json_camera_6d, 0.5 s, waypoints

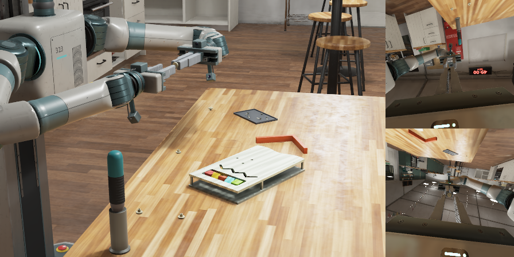R -75 -162 1766, 44 -28 85, -90 -12 42, 28. L -43 -181 1825, -45 30 -84, 89 14 -43, 7. Base. Camera 720, -1 -95 -32
{"right": {"position": [-0.075, -0.162, 1.766], "rotation": [0.014, 0.952, 0.307, -0.900, -0.121, 0.419], "gripper": 0.028}, "left": {"position": [-0.043, -0.181, 1.825], "rotation": [0.013, 0.945, 0.327, 0.891, 0.138, -0.433], "gripper": 0.007}, "base": [0.000, 0.000, 0.000]}

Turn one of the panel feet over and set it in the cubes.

{"right": {"position": [-0.070, -0.165, 1.775], "rotation": [0.009, 0.947, 0.322, -0.894, -0.137, 0.426], "gripper": 0.028}, "left": {"position": [-0.049, -0.178, 1.814], "rotation": [0.013, 0.947, 0.322, 0.893, 0.134, -0.429], "gripper": 0.000}, "base": [0.000, 0.000, 0.000]}
